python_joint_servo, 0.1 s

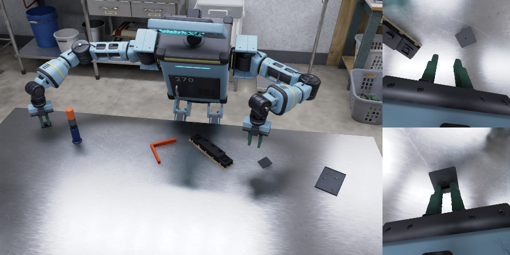R joints 90 91 -84 63 102 -69 117, 322 -760 17, -1 0 -100, -53 85 0, 17. L joints 109 62 -76 114 87 -96 36, 469 315 131, 0 0 -100, 25 97 0, 32. Torso joints 365. Base. Camera 1673 206 1133, -78 -11 -61, -14 99 0
right.servo_j([1.570, 1.596, -1.463, 1.091, 1.784, -1.212, 2.037])
right.gripper.move(0.017)
left.servo_j([1.905, 1.081, -1.325, 1.981, 1.515, -1.677, 0.631])
left.gripper.move(0.032)
torso.move(0.365)
base.move(0.000, 0.000, 0.000)

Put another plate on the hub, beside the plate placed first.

right.servo_j([1.582, 1.614, -1.440, 1.110, 1.767, -1.242, 2.046])
right.gripper.move(0.000)
